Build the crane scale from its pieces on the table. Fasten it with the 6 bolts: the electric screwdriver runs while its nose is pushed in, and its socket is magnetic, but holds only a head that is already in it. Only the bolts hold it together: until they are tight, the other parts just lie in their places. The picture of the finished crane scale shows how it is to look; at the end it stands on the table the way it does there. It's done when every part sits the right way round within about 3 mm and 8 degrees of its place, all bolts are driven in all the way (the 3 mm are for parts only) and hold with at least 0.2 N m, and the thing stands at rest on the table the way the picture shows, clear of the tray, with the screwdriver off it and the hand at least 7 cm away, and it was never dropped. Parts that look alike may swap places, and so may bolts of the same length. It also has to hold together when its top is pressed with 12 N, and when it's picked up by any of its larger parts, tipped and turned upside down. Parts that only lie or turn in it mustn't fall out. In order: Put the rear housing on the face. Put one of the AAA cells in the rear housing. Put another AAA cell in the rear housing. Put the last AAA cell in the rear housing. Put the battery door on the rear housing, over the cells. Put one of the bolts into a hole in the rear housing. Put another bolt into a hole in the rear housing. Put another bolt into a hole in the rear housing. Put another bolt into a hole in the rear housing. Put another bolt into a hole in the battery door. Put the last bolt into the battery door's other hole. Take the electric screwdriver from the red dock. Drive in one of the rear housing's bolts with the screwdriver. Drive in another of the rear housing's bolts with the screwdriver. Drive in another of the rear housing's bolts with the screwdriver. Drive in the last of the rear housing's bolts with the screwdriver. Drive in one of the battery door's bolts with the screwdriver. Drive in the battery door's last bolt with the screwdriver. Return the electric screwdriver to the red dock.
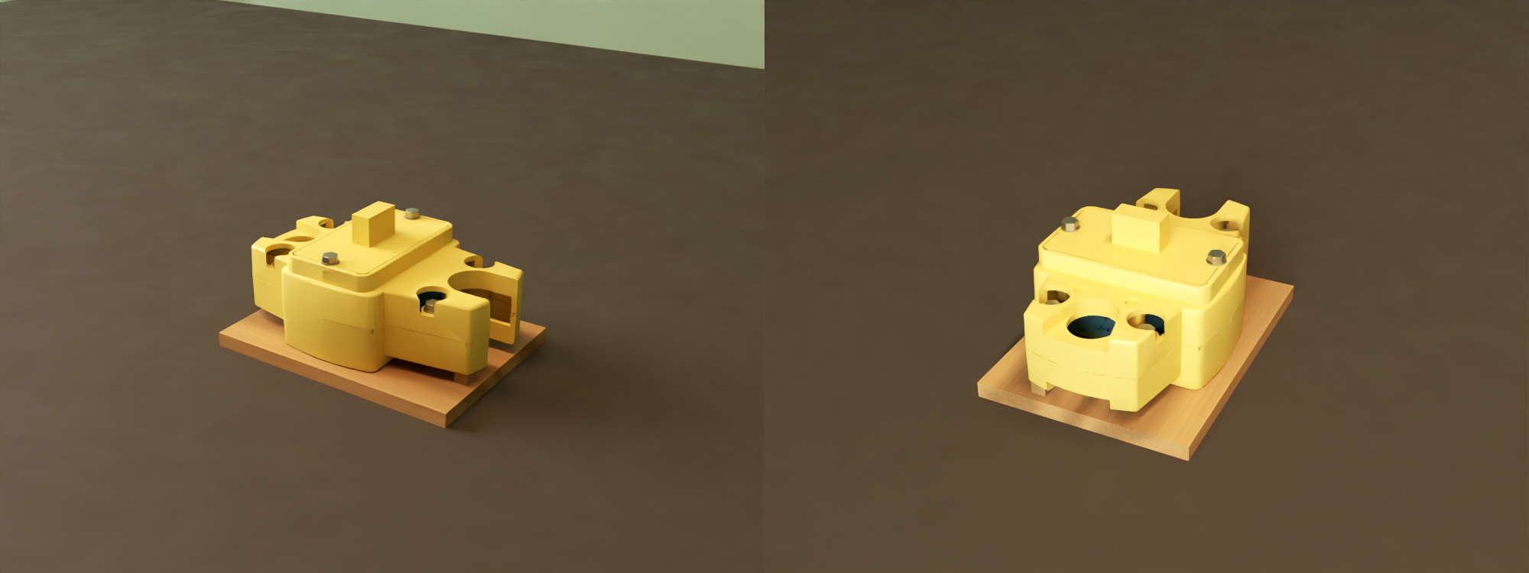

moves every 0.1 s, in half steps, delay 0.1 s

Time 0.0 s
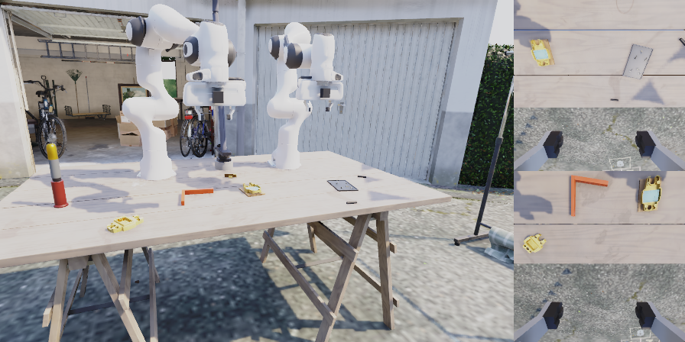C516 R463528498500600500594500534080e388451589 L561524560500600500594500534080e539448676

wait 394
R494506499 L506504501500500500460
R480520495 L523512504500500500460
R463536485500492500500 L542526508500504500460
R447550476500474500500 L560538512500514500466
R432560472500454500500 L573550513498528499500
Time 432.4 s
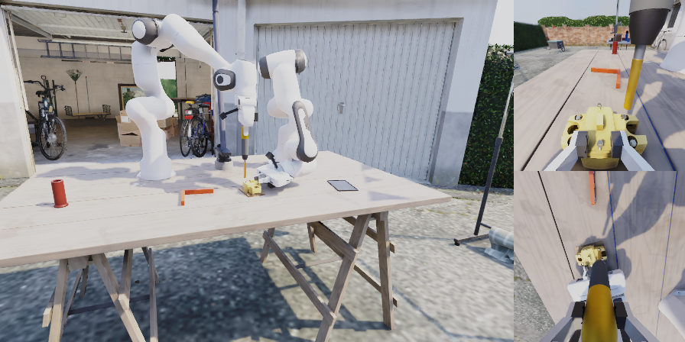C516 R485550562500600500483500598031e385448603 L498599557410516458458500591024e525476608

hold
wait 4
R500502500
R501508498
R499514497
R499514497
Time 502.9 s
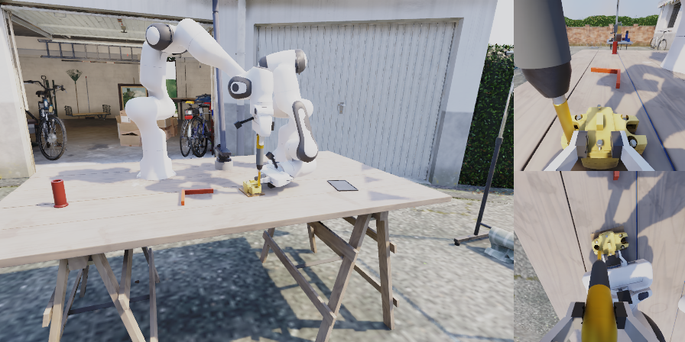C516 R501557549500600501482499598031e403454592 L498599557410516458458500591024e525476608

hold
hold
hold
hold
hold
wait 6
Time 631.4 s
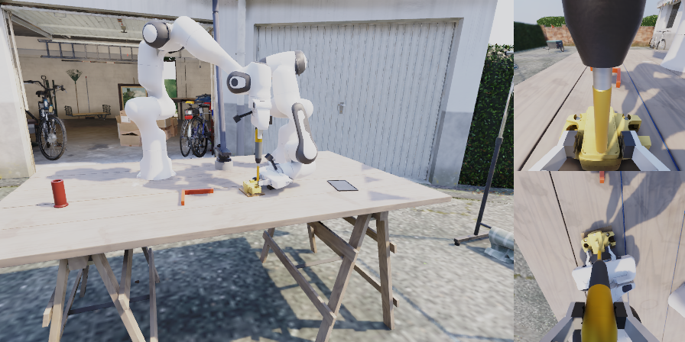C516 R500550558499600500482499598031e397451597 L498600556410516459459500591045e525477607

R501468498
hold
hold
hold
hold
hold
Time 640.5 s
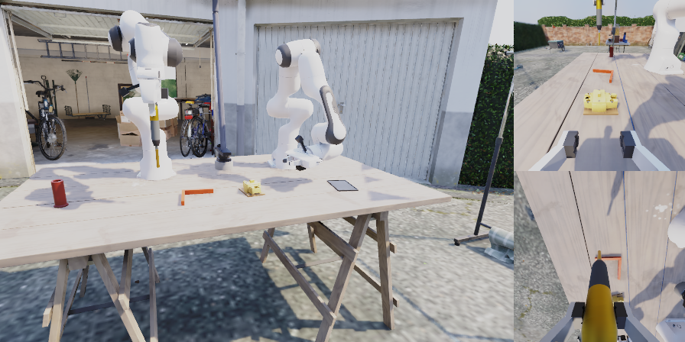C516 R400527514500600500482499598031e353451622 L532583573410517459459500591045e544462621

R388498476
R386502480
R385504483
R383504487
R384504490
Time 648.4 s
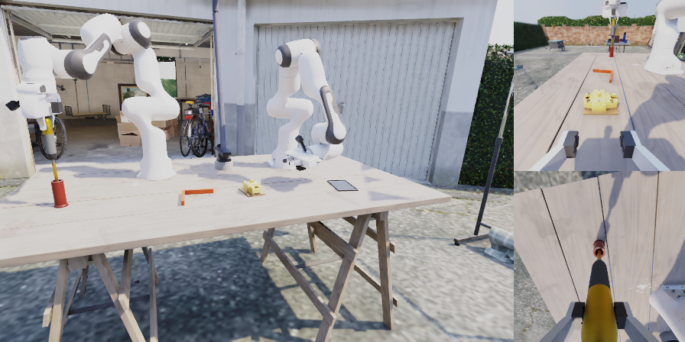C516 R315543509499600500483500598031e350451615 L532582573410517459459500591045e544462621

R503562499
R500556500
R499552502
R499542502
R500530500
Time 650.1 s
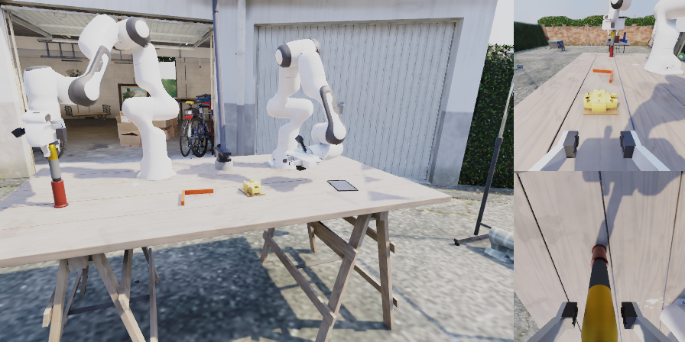C516 R315563508499600501483499598060e355450601 L532582573410517459459500591045e544462621

hold
hold
R500490500
R501474498
R499454497
R501440498
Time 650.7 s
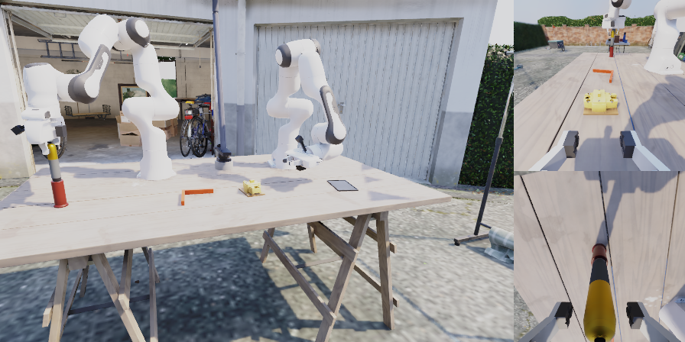C516 R315558508499600501482499598060e353450606 L532583573410517459459500591045e544462621

R498432499
R498434499
R498446499
R500460500
R502476501
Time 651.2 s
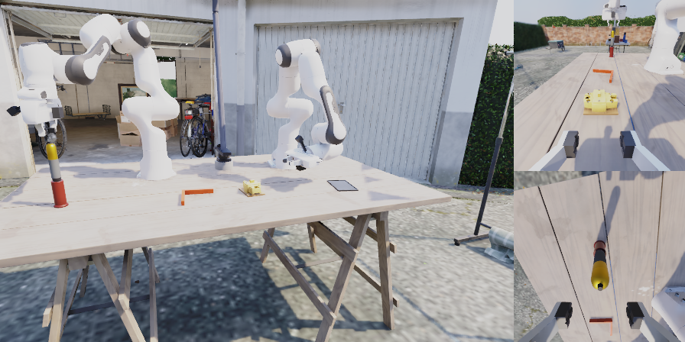C516 R315543508499600500483499598060e350451616 L532582573410517459459500591045e544462621

R500488500
hold
hold
hold
hold
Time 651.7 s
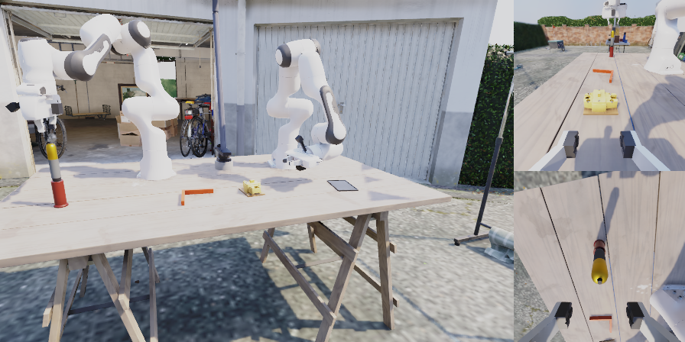C516 R315541508499600501483499598060e350451616 L532582573410517459459500591045e544462621

hold
hold
hold
hold
hold
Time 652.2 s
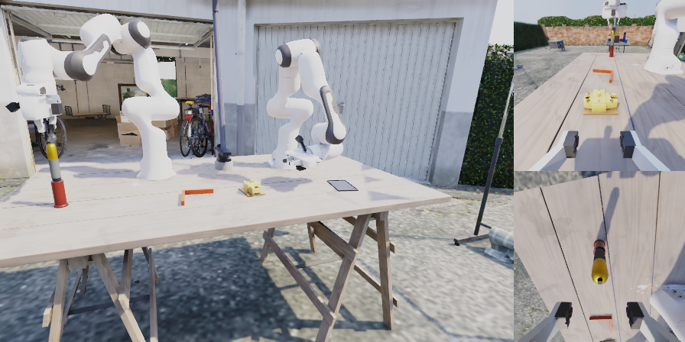C516 R315542508499600501483499598060e350451616 L532582573410517459459500591045e544462621

done
